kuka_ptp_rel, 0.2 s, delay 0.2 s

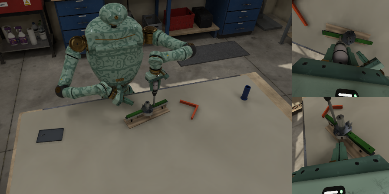R joints 44 32 -54 120 -140 62 -28, 438 21 98, 23 80 -56, 96 -27 0, 2. L joints 100 40 -77 110 138 -127 -49, 470 165 218, 0 0 -100, 26 -97 0, 36. Torso joints 250. Base. Camera 1556 -194 1159, -72 20 -66, 27 96 0

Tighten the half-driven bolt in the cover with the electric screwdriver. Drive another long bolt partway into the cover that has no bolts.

R: GRIP(0.0)
L: GRIP(26.3)
